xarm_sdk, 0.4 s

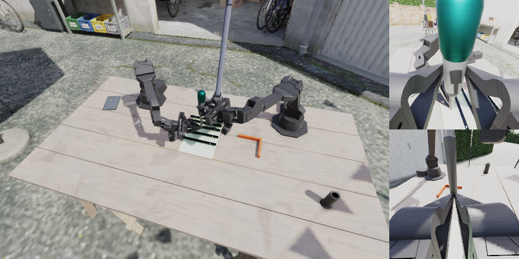R 413 -4 961, -30 92 -27, 95 31 1, 1. L 408 5 1096, -35 -90 -25, -93 36 -1, 29. Camera 1066 196 1683, -64 -22 -73, -29 96 -3
right.set_servo_cartesian([413.0, -3.7, 961.1, 178.6, -74.1, 109.3])
right.set_gripper_position(14)
left.set_servo_cartesian([407.8, 5.2, 1096.4, -177.6, -75.4, -113.7])
left.set_gripper_position(373)

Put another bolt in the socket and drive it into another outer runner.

right.set_servo_cartesian([414.9, -3.6, 957.7, 178.8, -73.8, 108.2])
right.set_gripper_position(0)
left.set_servo_cartesian([410.3, 5.0, 1092.8, -178.6, -75.4, -112.1])
left.set_gripper_position(244)
